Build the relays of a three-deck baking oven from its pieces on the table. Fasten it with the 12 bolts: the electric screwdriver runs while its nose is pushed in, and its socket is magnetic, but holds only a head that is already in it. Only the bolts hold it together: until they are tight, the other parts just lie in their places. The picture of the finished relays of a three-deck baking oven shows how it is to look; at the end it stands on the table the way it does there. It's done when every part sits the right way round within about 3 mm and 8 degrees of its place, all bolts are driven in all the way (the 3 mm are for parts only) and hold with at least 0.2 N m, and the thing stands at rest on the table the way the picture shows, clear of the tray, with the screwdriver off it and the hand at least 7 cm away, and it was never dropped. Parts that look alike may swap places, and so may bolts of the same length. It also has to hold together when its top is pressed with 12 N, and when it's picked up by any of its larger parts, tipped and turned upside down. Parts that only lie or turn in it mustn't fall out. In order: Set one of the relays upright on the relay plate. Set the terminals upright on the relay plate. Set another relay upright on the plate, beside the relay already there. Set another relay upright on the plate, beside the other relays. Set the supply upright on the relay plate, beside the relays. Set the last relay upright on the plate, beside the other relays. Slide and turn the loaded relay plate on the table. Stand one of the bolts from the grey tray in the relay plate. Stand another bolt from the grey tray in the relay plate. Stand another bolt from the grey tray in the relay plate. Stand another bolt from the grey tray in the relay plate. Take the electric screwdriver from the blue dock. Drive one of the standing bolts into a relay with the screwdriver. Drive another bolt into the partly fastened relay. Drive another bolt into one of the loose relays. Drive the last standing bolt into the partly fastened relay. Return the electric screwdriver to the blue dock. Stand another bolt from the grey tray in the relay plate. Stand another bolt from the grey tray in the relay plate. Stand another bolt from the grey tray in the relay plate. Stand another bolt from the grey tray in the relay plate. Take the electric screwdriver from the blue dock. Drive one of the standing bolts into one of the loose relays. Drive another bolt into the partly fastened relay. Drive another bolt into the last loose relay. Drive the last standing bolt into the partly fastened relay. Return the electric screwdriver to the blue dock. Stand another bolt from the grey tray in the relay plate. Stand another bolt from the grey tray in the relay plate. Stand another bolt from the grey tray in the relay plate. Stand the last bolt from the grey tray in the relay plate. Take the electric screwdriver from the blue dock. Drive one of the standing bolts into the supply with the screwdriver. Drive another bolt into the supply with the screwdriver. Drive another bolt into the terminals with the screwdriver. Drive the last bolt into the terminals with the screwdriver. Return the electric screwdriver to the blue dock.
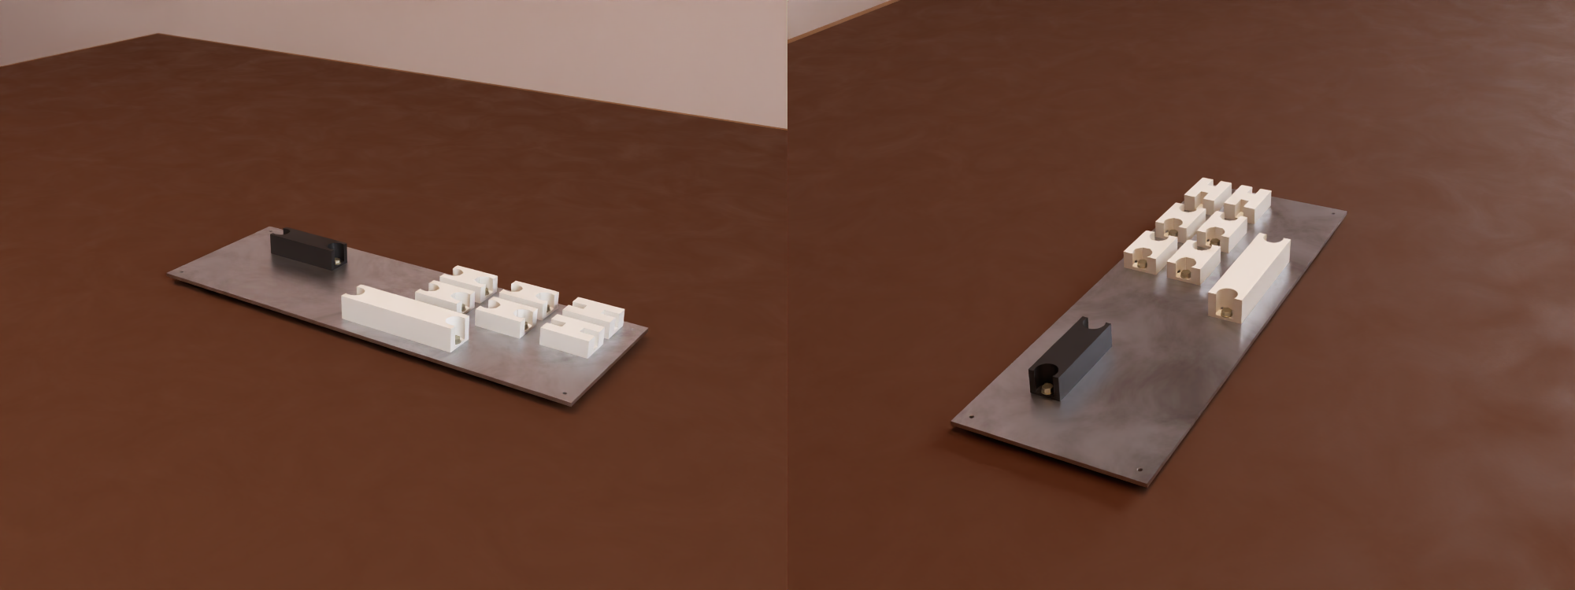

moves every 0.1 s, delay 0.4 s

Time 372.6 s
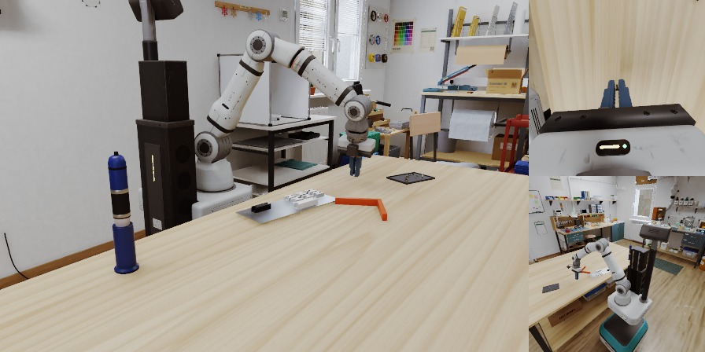C515 R571591580505597523584508446006e496485601

R460500474493509503500
R464502477493508502500
R473504483495506502500
R482504489496504501500
